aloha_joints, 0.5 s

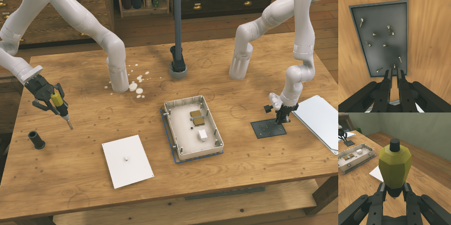R joints -61 31 15 106 -54 89 -33, 384 -551 257, 60 61 -52, 72 -70 1, 34. L joints -18 35 -7 120 15 25 91, 425 425 37, 1 4 -100, -100 3 -1, 10. Camera 1148 -214 1131, -61 8 -79, 14 99 0
[-0.316, 0.617, -0.120, 2.097, 0.254, 0.429, 1.590, 0.12, -1.067, 0.549, 0.259, 1.851, -0.942, 1.560, -0.575, 0.40]

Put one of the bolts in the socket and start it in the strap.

[-0.311, 0.635, -0.112, 2.101, 0.261, 0.406, 1.585, 0.12, -1.068, 0.548, 0.259, 1.850, -0.942, 1.563, -0.576, 0.28]
